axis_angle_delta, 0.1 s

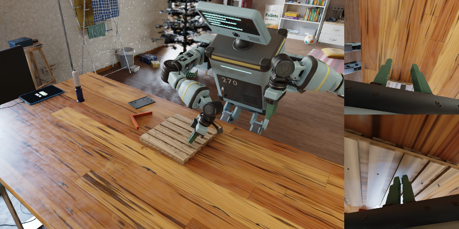R 522 -35 44, 19 -39 -90, 86 50 -3, 6. L 432 279 267, -1 0 -100, 100 -4 -1, 41. Base. Camera 1392 498 818, -68 -51 -53, -60 80 1

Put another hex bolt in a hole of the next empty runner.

right position: 0.0 0.0 0.0; gripper: 0.0
left position: 0.0 0.0 0.0; rotation: 0.66 -0.64 0.39 0.1
base: 0.0 0.0 0.0
